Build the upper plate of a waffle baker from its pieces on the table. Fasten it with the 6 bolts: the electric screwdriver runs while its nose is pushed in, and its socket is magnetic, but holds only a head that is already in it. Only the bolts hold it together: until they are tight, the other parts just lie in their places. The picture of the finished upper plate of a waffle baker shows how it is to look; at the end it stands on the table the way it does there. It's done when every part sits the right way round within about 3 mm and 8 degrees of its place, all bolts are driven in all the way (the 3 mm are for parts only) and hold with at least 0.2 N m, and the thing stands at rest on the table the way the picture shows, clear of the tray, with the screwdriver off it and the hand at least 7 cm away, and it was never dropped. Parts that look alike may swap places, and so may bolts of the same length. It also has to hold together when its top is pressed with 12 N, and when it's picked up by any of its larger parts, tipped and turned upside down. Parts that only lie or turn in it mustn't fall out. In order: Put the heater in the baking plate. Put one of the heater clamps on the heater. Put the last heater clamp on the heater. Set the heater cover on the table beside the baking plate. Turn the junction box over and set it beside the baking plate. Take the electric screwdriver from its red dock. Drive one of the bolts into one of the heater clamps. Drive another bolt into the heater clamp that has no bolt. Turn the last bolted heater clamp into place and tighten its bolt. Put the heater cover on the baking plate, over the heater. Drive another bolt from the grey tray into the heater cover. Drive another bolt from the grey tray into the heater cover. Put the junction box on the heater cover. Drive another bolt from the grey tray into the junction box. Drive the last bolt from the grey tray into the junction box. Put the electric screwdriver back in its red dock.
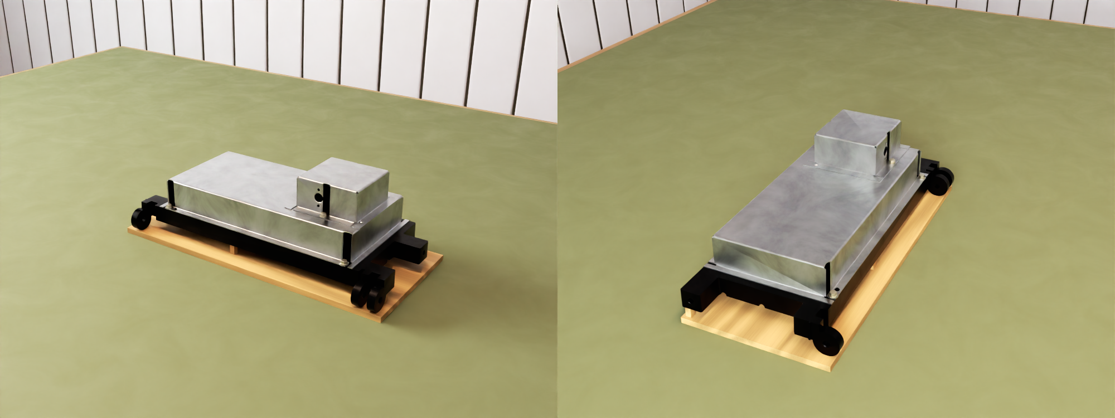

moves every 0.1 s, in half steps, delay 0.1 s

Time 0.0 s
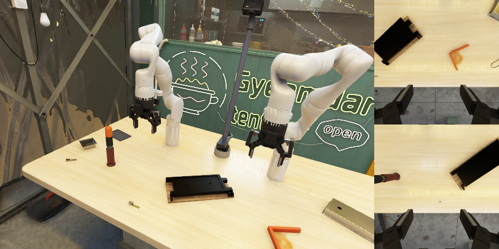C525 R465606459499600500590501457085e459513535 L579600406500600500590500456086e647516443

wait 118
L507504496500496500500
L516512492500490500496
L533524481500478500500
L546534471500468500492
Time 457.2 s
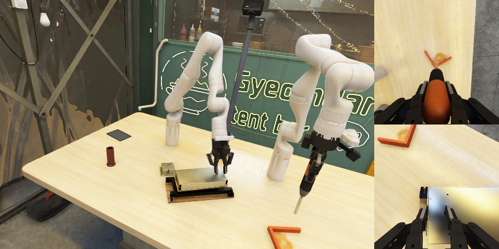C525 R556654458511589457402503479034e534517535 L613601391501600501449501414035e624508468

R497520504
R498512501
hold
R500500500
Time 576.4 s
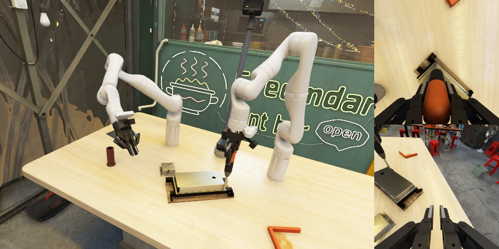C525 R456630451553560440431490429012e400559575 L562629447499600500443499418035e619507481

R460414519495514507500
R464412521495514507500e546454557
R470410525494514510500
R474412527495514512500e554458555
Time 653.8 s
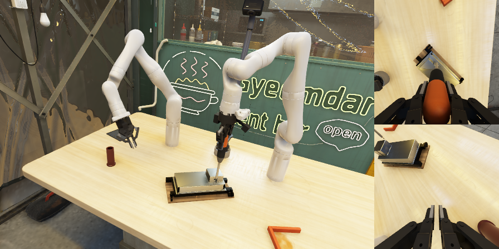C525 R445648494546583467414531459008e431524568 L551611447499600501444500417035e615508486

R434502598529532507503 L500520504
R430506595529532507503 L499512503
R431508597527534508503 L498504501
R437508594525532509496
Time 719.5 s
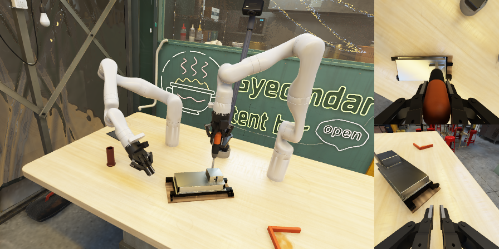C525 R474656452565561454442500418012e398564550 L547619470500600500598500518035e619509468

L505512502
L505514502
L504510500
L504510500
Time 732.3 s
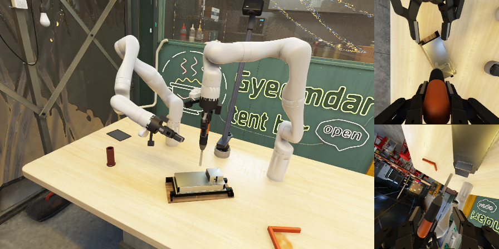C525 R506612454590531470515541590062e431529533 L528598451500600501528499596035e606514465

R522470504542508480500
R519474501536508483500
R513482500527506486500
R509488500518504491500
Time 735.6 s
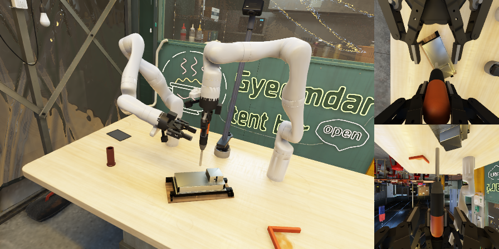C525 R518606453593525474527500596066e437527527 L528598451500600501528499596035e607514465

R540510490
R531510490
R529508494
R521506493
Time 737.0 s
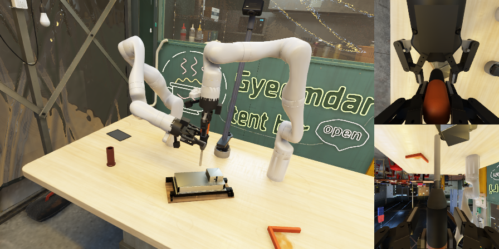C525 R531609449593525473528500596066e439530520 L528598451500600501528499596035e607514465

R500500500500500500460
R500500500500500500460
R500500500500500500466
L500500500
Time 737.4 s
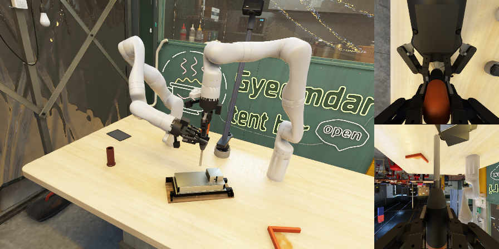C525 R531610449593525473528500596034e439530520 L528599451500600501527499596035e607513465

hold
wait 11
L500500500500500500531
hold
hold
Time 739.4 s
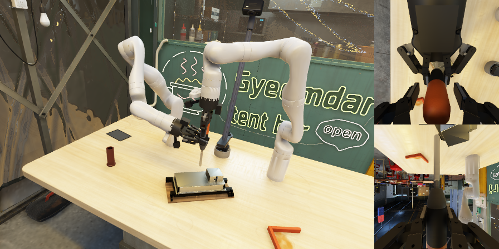C525 R531610449593525473528500596034e439530520 L528599451500600501528499596066e607514465

L500486500
L500476500
L501466502
L500456500
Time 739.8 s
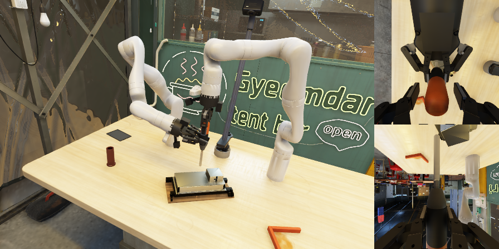C525 R531610449593525473528500596034e439530520 L528595451500600501528499596066e607513465

L501448497
L501448497
L500456500
L498468501
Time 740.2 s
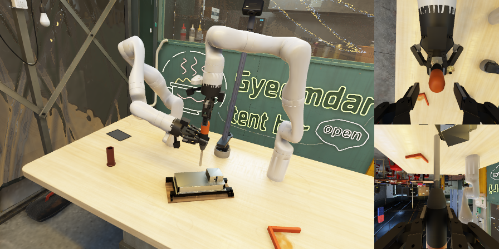C525 R531610449593525473528500596034e439530520 L528584451499600501528500596066e607513466

L500478500
L500488500
L500496500
hold
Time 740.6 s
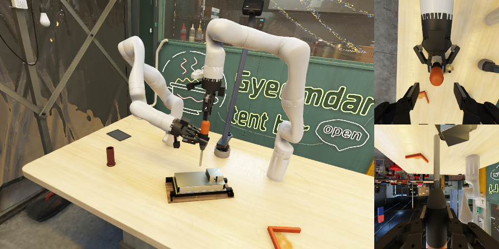C525 R531610449593525473528500596034e439530520 L528580451500600501528500596066e606514466

hold
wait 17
R497498499
R487500500498504501500
R470500502498508501500
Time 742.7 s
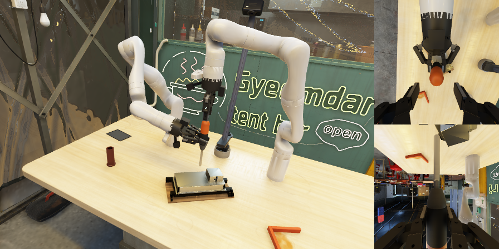C525 R531610449593525473528500596034e439530520 L528580451500600501528499596066e606514466

R445502506500516500500
R425502508502522499500
R406504511500528500500
R396502512500532500500
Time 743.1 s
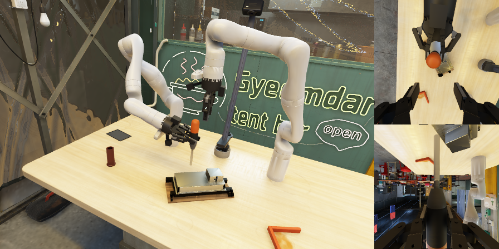C525 R518610451589525461540500592034e436527527 L528580451500600501528499596066e606514466

R387504512500534500500
R387504512500532500500e484492569
R388504514500530500500
R389504517500530500500
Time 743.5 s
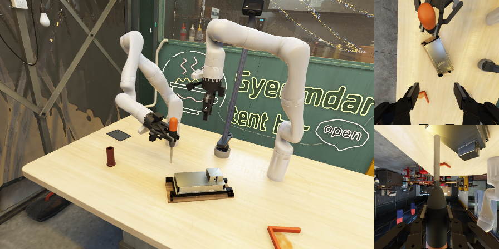C525 R494611453577526441561500579034e434524542 L528580451500600501528499596066e606514466

R388504523500530500500
R386502524500530500500
R386502524500528500500
R388502523499528498500
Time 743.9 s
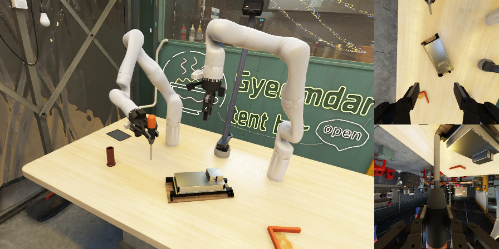C525 R470612458562526426577501564034e433523554 L528580451500600501528499596066e606514466

R387502525499528498500e493504547
R391502533500528500500
R397502545500530500500
R403502556500530500500
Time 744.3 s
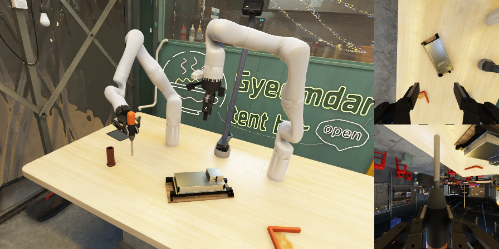C525 R447613465545526415588500547034e432523564 L528580451500600501528499596066e606514466

R409504564500530500500
R414506568500530500500e512498553
R419508570500530500500
R422510570500530500500
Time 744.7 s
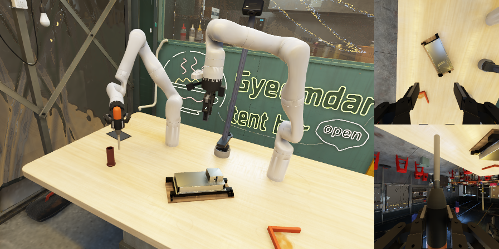C525 R428614479525526407597500526034e434522574 L528580451500600501528499596066e606514466

R432514560500524500500
R443524550500520500500
R463536533498514501500
R481548519
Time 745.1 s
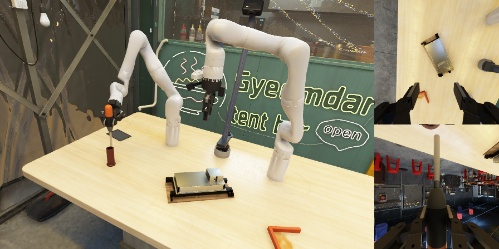C525 R414618491509526404600501509034e434523582 L528580451500600501528499596066e606514466

R496556505499502498500
R498560501e448548518
R501560497
R500558500
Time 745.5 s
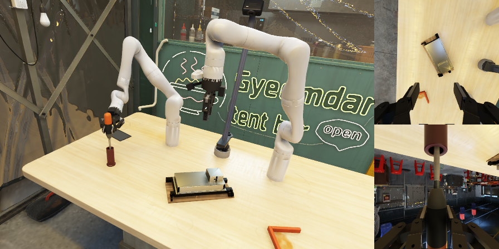C525 R413630492507525403600500508034e424533586 L528580451500600501528499596066e606514466

R500550500
R500538500
R502524499
R500516500
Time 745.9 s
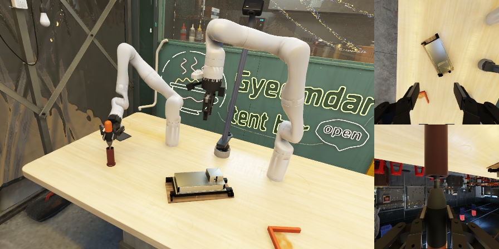C525 R412640492507525403600500508034e415543588 L528580451500600501528499596066e606514466

R500508500
hold
hold
hold
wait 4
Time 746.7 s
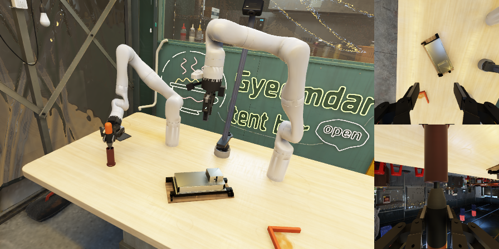C525 R412642492507525403600500508034e413545589 L528580451500600501528499596066e606514466

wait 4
R500502500
R499508498
R499512498
R500510500
R500510500
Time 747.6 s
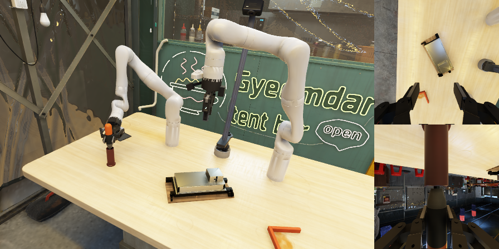C525 R412643492507525403600500508034e412546589 L528580451500600501528499596066e606514466

R500510500
R499510498
R499510498
R501512497
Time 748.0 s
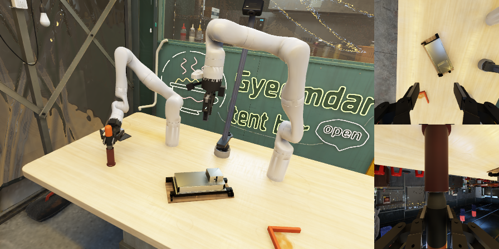C525 R412645492507525403600500507034e410548589 L528580451500600501528499596066e606514466

R500498500
R501492497
hold
hold
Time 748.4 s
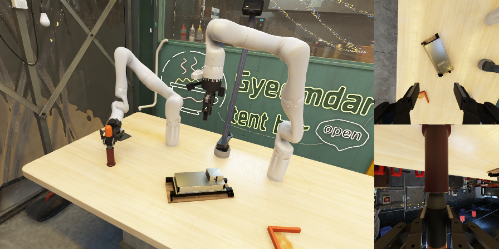C525 R412646492507525404600500508034e410549589 L528580451500600501528499596066e606514466

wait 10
R499500498
R499502498
R499504498
R499506498
R499506498
R500506496
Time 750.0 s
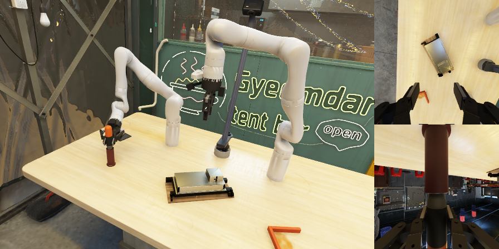C525 R412646492507525403600500508034e410549589 L528580451500600501528499596066e606514466

hold
R500504496500502500521
hold
hold
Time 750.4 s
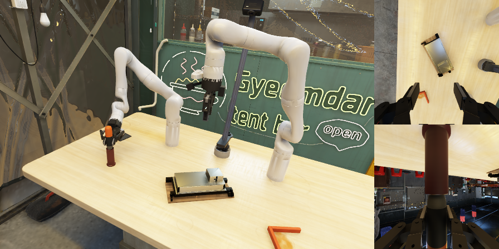C525 R412646492507525404600500507034e410549589 L528580451500600501528499596066e606514466

hold
R498500501500500500512
hold
R499500503
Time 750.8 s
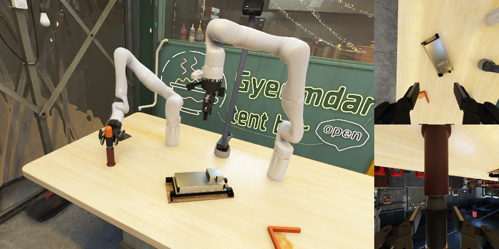C525 R412647491507525403600500507068e409549589 L528580451500600501528499596066e606514466

R499500507
R498496514
R501490527
R499486541
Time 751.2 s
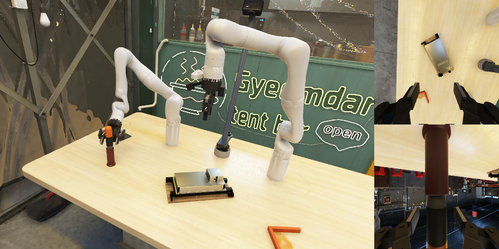C525 R412646493507525403600500507067e410549589 L528580451500600501528499596066e606514466

R498484556
R495482564
R495480564
R496482556
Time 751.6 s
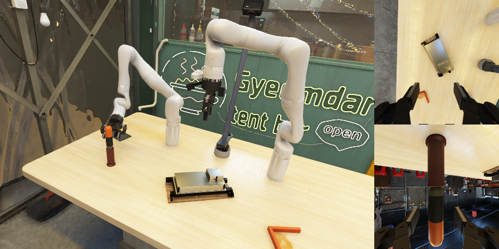C525 R412643504506525403600500507067e415545595 L528580451500600501528499596066e606514466

R496488540
R496492527
R498496513
hold
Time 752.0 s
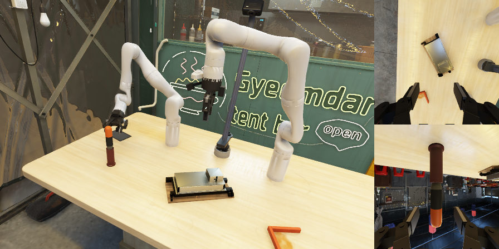C525 R411640513507525403600500507067e420542598 L528580451500600501528499596066e606514466

hold
hold
hold
hold
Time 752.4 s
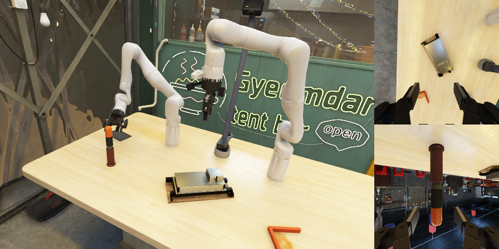C525 R411640513507525403600500507067e420542599 L528580451500600501528499596066e606514466

hold
hold
hold
hold
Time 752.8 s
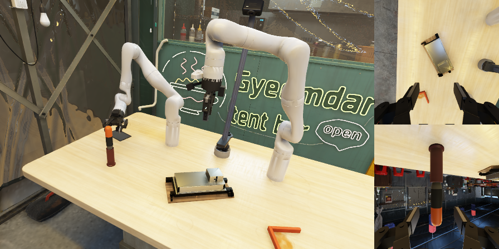C525 R411640513507525403600500507067e420542599 L528580451500600501528499596066e606514466

hold
hold
hold
hold
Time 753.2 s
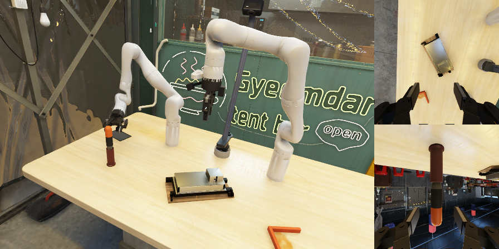C525 R411640513507525403600500507067e420542599 L528580451500600501528499596066e606514466

done
